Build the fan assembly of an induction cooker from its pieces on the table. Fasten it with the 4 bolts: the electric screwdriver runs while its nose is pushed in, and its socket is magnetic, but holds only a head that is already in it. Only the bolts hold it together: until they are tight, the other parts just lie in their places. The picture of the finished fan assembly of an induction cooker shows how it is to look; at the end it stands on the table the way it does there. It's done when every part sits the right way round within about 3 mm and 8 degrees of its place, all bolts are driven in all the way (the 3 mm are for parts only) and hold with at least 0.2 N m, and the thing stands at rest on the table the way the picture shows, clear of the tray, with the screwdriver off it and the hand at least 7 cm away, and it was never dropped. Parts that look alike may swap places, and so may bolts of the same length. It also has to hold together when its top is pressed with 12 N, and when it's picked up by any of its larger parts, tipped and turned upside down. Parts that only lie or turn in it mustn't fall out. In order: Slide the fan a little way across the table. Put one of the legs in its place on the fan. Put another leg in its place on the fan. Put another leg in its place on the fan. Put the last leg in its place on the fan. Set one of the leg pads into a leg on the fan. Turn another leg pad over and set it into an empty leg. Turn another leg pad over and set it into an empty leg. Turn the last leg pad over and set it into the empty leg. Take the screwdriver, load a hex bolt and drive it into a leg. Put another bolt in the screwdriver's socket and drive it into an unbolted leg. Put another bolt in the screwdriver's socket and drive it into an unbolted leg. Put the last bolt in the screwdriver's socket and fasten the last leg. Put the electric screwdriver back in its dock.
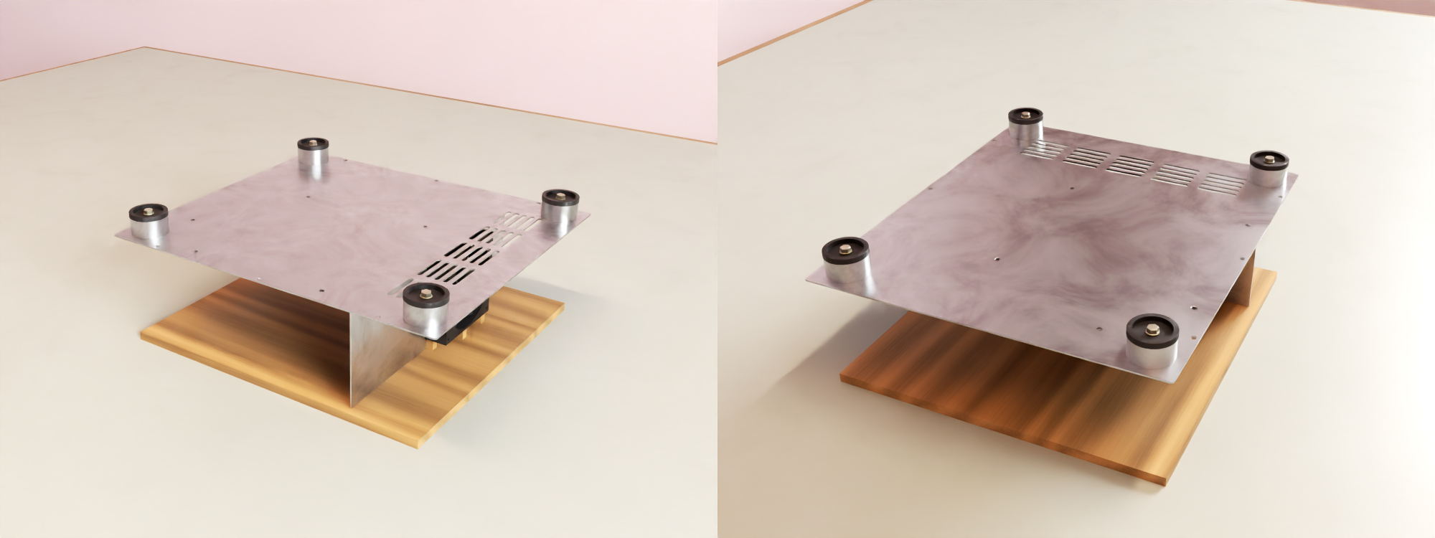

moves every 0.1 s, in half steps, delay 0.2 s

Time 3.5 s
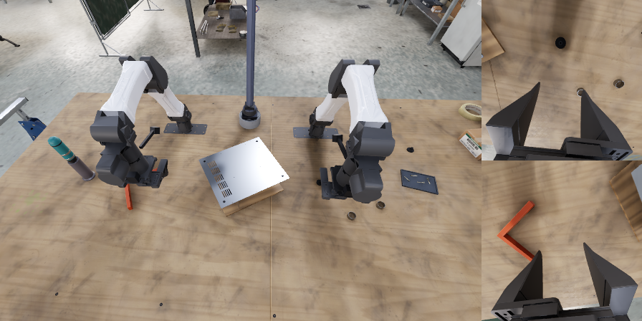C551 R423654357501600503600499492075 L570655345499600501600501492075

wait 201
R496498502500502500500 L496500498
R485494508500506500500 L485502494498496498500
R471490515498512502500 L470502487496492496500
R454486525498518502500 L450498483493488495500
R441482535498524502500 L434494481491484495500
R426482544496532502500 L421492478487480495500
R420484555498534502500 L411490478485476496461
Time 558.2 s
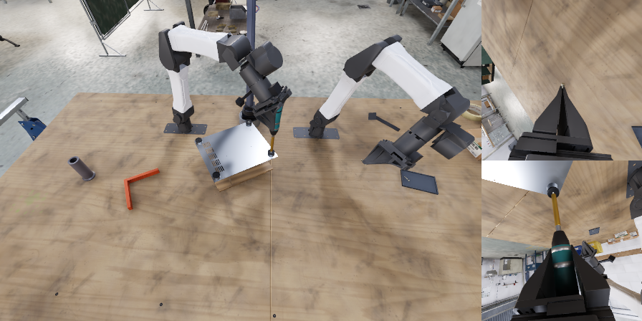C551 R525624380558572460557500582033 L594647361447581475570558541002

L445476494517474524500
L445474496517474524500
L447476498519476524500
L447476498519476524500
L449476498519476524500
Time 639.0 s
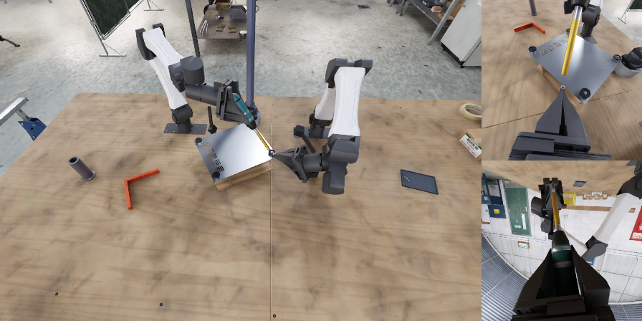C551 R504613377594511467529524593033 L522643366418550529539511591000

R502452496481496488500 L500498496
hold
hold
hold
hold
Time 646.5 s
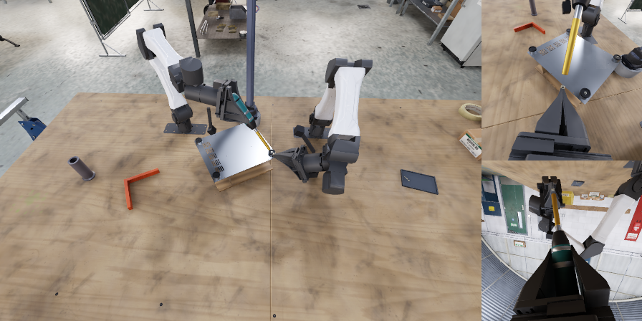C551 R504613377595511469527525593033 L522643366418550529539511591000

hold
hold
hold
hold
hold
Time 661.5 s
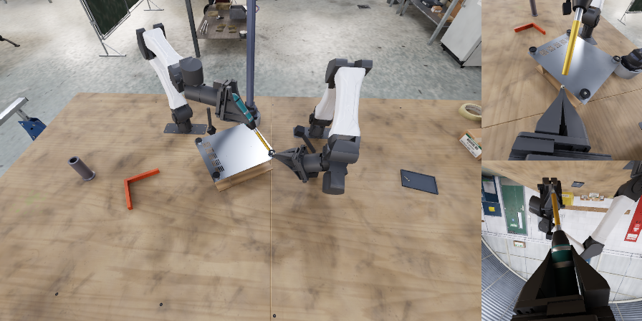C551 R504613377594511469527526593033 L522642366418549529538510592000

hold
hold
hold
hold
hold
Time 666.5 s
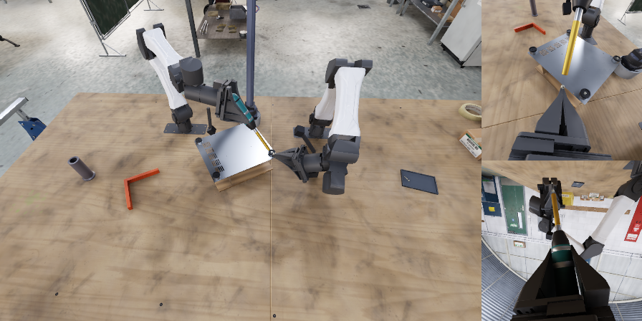C551 R504613377594511469527525593033 L522642366418549529538510592000

hold
hold
hold
hold
hold
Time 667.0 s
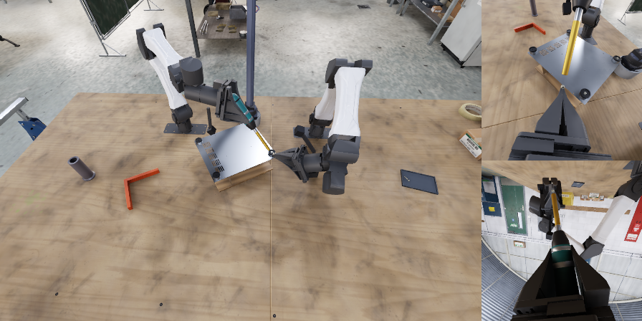C551 R504613377594511469527525593033 L522642366418549529538510592000

hold
hold
hold
hold
hold
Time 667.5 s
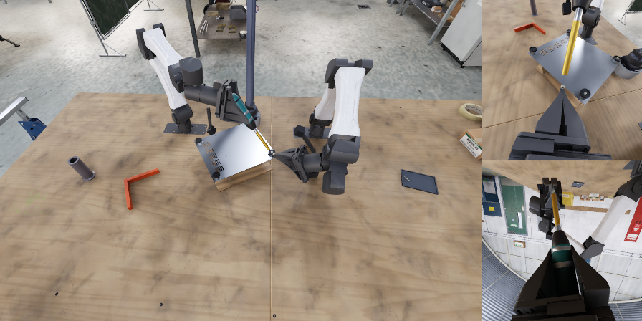C551 R504613377594511469527525593033 L522642366418549529538510592000

hold
hold
hold
hold
hold
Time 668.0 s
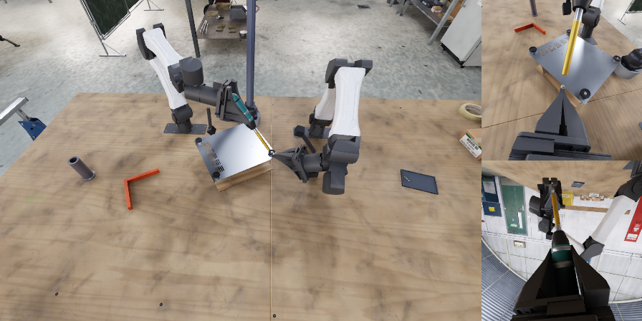C551 R504613377594511469527525593033 L522642366418549529538510592000

hold
hold
hold
hold
hold
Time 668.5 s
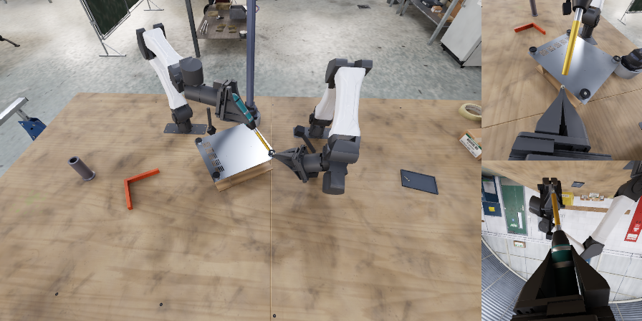C551 R504613377594511469527525593033 L522642366418549529538510592000

hold
hold
L498496500
L492494505
R506450497 L491490509498502500500
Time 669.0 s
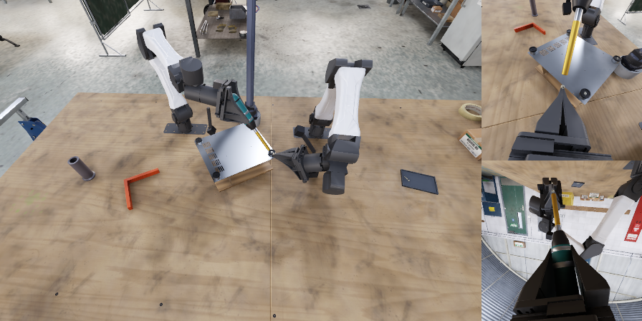C551 R504613377594511469527525593033 L522642366418549529539510592000

L489486511
R504450496485500490500 L489486511
R502450498
R502452496 L495490507
R504456496485500490500 L493488507500500502500
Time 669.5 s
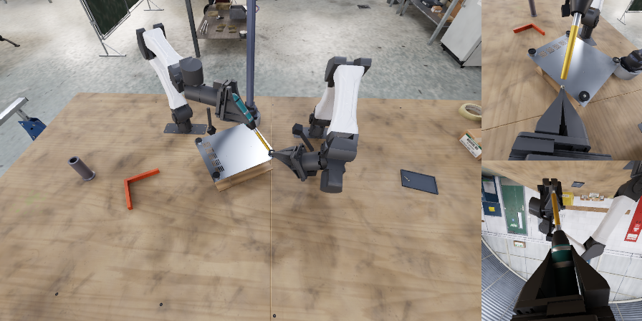C551 R504614378594512469527525593033 L520641368418549530539511591000

R506462497487500491500 L493484507500500504500
R504470496489500493500 L493482507501500506500
R504472496491500493500 L495482509501500506500
R506472495 L497484510501500506500
R506472495489500493500
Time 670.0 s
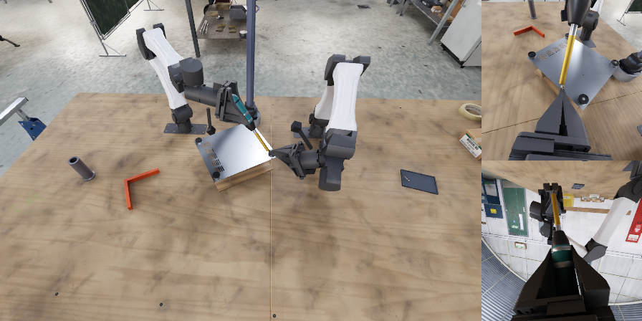C551 R504615378594513469527524593033 L520639368418548530539511591000

L495484507
L492486503501500506500
L490486499
hold
hold
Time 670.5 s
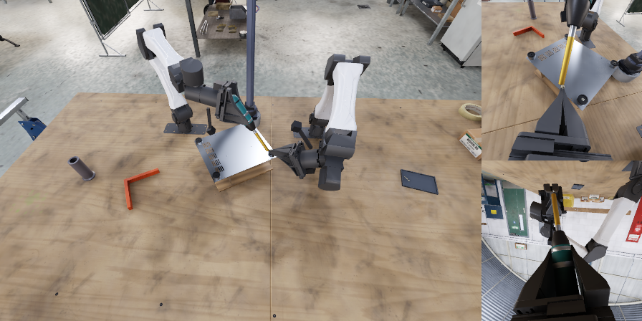C551 R504615378594513469527524593033 L520640369418548530539511591000

L492484503
L493486507501500508500
L493486509
L493488507
L492488505503500506500
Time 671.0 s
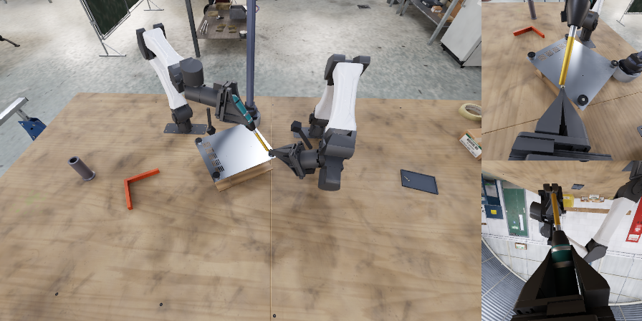C551 R504615378594513469527524593033 L519640369417548530539511591000

L490488501
hold
L490490501500500504500
L490490503500500502500
R506470495 L494490505498500496500
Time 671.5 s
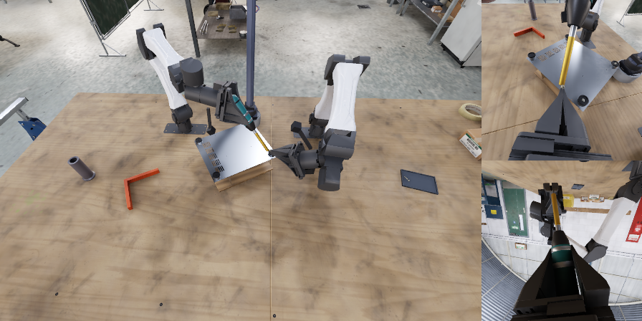C551 R504615378594513469527524593033 L519640369417548530539511591000

R506466495487500491500 L497488506493500491500
R508460495487500489500 L497486506488498483500
R508456495489504487500 L496484504486498479500
R508450497490506483500 L496484504488498479500
R506448497492512479500 L494484505490498481500
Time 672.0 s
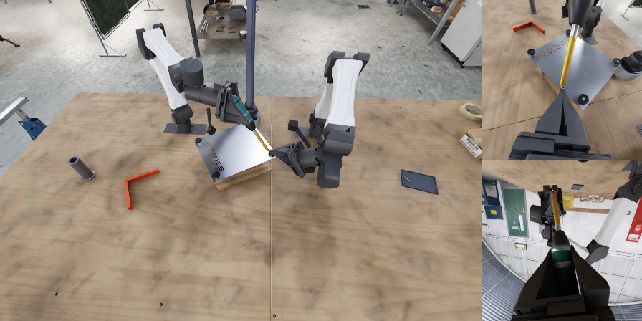C551 R504615378594513469528523593033 L519640369422557526539511591000

R504444498495516474500 L492484505490498485500
R504440500499522472500 L493482507493500491500
R504438498503526470500 L493482507496500498500
R504440498506528467500
R504442498508528467500
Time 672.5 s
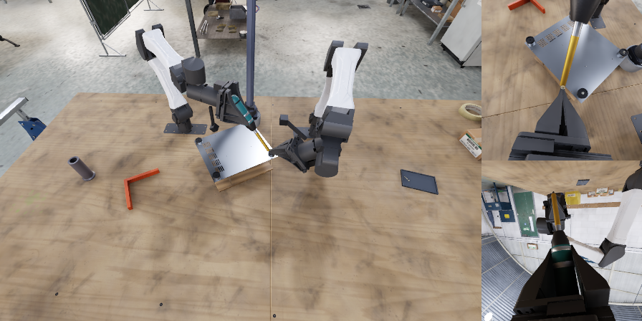C551 R504614378590510457542511590033 L519640369431570521539511592000

R504446500511528469500
R506450501513526468500 L490486505
R506452501513526468500 L490486505501502506500
R510450501513526468500
R510450501515528468500 L490484505
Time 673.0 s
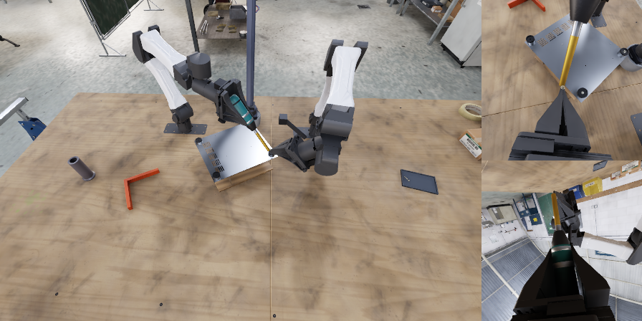C551 R504614377577509437563487576033 L519640369432570520538511592000

R510448501514528466500
R510446499516526466500
R512446497516526466500
R512446497514526466500 L490484505
R514446498514526466500
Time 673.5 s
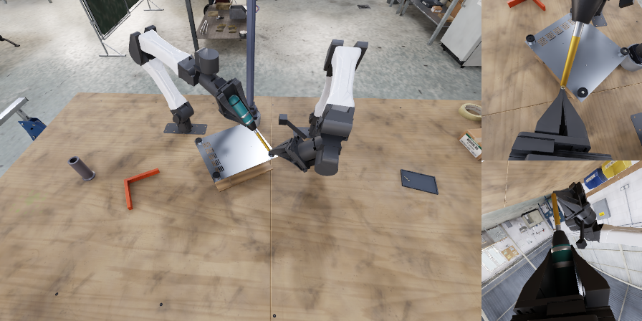C551 R503614377561514422577465553033 L520640369432570520538511592000

R514440498508522467500 L492486503501502506500
R514432496499514470500 L496492502500502502500
R511422495491506471500 L498498500498500498500
R511410493487502469500 L502506498498500496500
R511402493484502468500 L506510497497500494500
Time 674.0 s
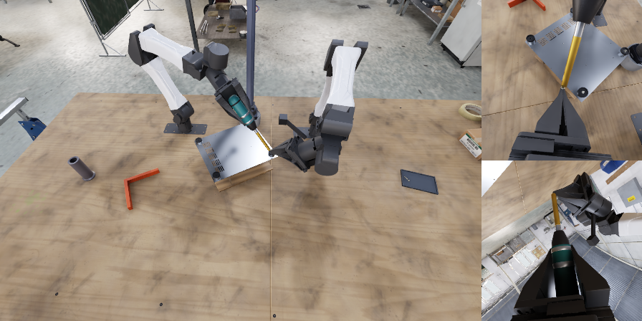C551 R503614377547520414581452533033 L520640368432571520538511592000

hold
hold
hold
hold
hold
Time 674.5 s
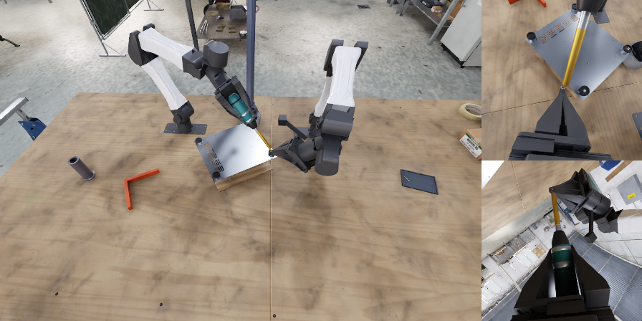C551 R503613377547519414581451533033 L520641368433572519538512592000

hold
hold
hold
hold
hold
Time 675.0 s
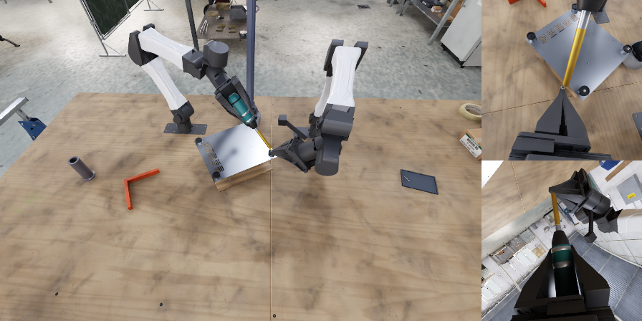C551 R503613377547519414581451533033 L520641368433572519538512592000

hold
hold
hold
hold
hold
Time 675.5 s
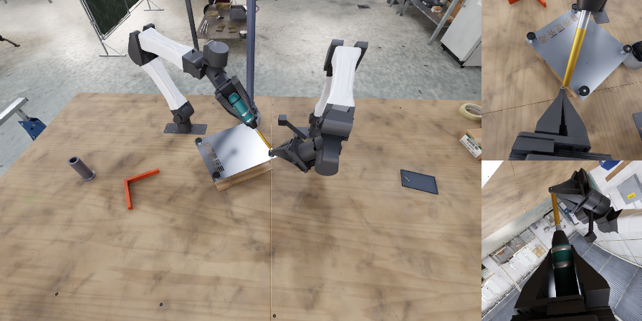C551 R503613377547519414581451533033 L520641368433572519538512592000

hold
hold
hold
hold
hold
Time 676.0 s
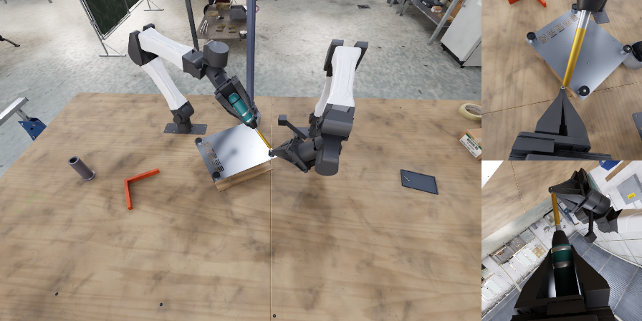C551 R503612377547518414581451533033 L520641368433572519538512592000

hold
hold
hold
hold
hold
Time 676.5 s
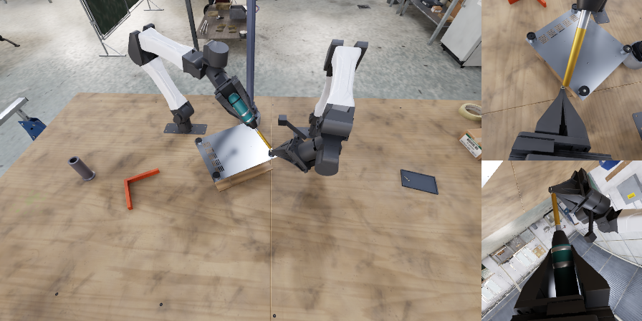C551 R503612377547518414581451533033 L520641368433572519538512592000

hold
hold
hold
hold
hold
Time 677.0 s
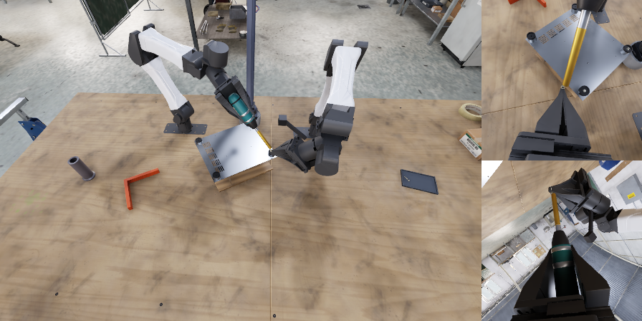C551 R503612377547518414581451533033 L520641368433572519538512592000

hold
hold
hold
hold
R508426495487502473500 L502502502
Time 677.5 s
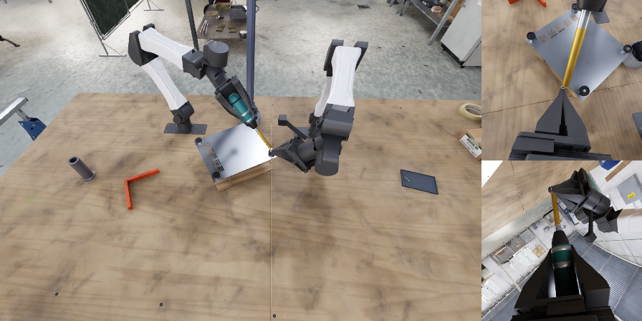C551 R503612377547518414581451533033 L520641368433572519538512592000

R506442495490502479500 L500500502500500500500
R504450496490500485500 L502502500502502502500
R504450498489496487500 L506508499505502506500
R506446497487492487500 L508510499507502511500
R506440495483488488500 L508510497510504517500
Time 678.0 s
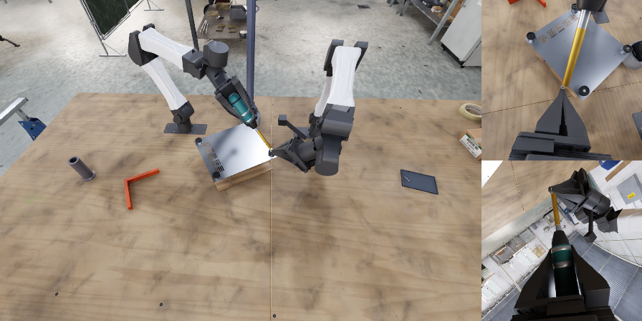C551 R503613377547519414581452534033 L520641368433572519538511592000

R507442491479482492500 L506508499512504521500
R511446491475478497500 L502506500515504525500
R511450491474474501500 L502500498513502523500
R511450491472474501500 L504500496510500521500
R511448491470472499500 L504498496508498517500
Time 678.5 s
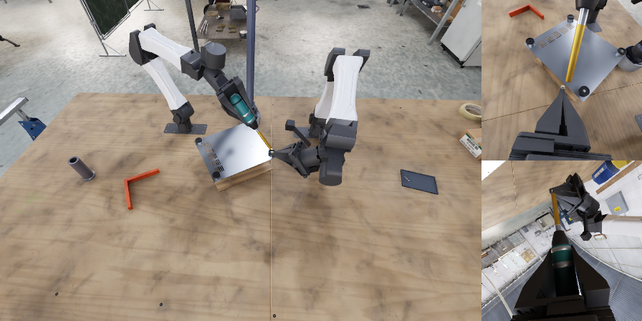C551 R504614377558519421579462548033 L522642367424559526540511591000

R511448491468472500500 L504500496507498513500
R509448491468472500500 L502502498507500509500
R507448491466474500500
R507448491464474498500
R505448493464474498500
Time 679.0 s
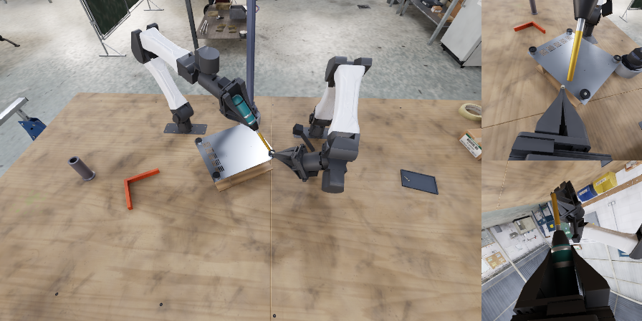C551 R505614377573518435568481571033 L522642367418550529539511592000

R505446493462472498500 L502498498502498504500
R505446491461472496500
R503446492459474496500
R501446494459476494500 L500500498500500502500
R502446496461478494500
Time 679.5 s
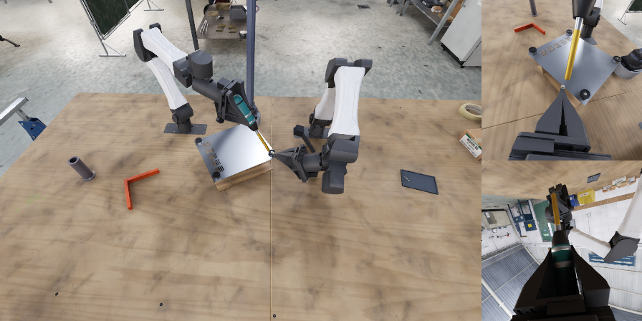C551 R505614376585515450550501586033 L522642366418549529538511592000

R502448496463480494500 L502500498
R502448496465482492500
R502448496467484492500
R500450496471488491500 L500500498500500500500
R502452496473490491500
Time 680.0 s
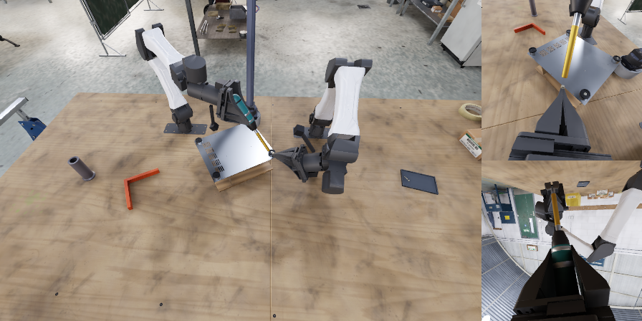C551 R504614377592512463535518592033 L522642366418549529539511592000

R502452496475492491500
R502452496477494488500
R502452496479496488500
R502452498479496490500
hold
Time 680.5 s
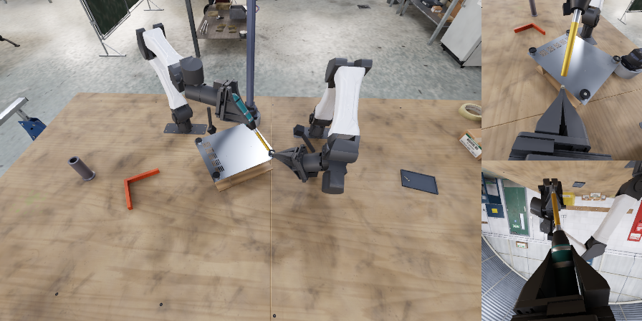C551 R504613377594511468529524593033 L522642367418549529539511591000

hold
R504450496483498488500
hold
hold
hold
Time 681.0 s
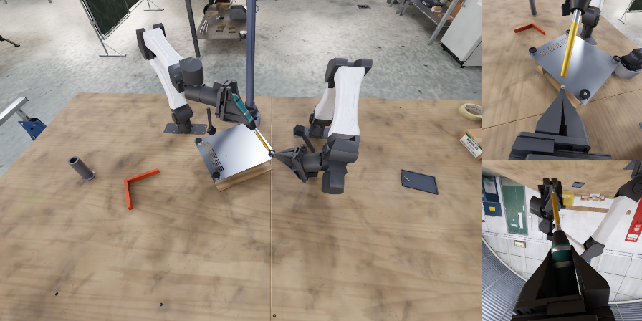C551 R504613377594511469527526593033 L522642367418549529539511591000

hold
hold
hold
hold
hold
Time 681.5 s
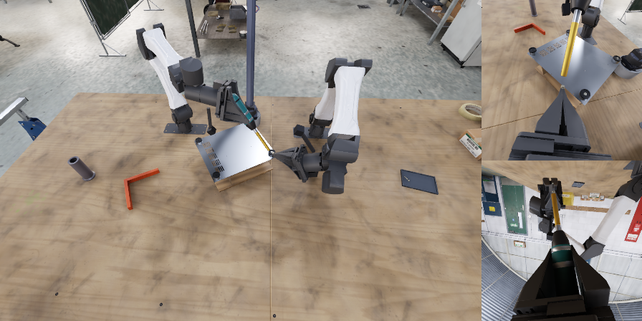C551 R504613377594511469527526593033 L522642367418549529539511591000

hold
hold
hold
hold
hold
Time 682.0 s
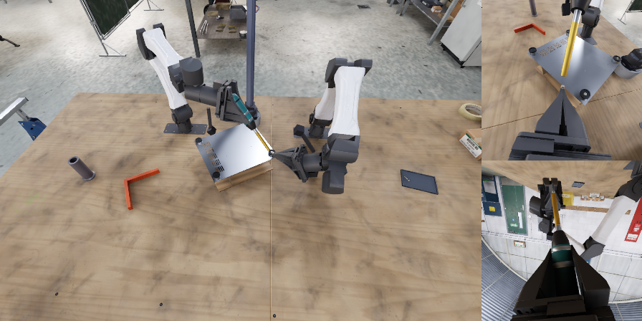C551 R504613377594511469527526593033 L522642367418549529539511591000

hold
hold
hold
hold
hold
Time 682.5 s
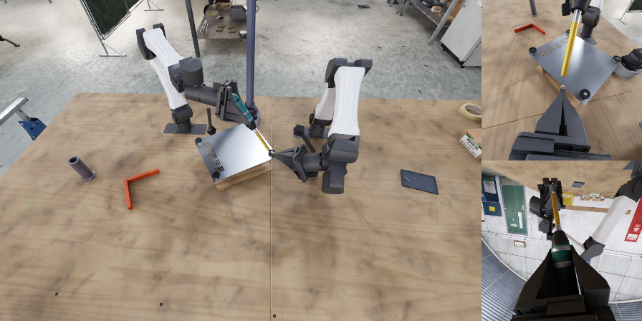C551 R504613377594511469527526593033 L522642367418549529539511591000

hold
hold
hold
hold
hold
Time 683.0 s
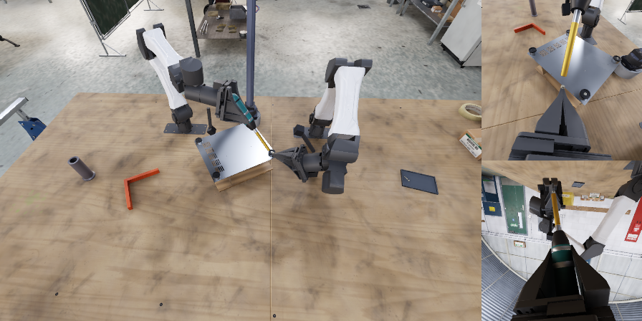C551 R504613377594511469527526593033 L522642367418549529539511591000

hold
hold
hold
hold
hold
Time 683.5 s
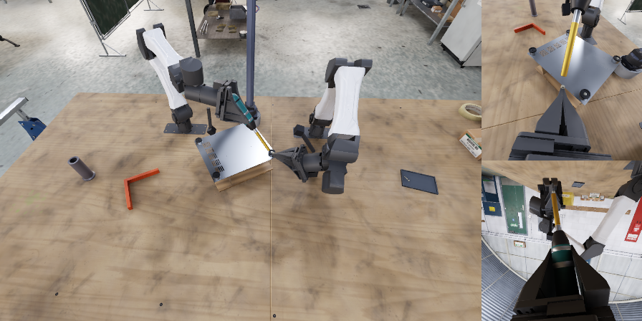C551 R504613377594511469527526593033 L522642367418549529539511591000

hold
hold
hold
hold
hold
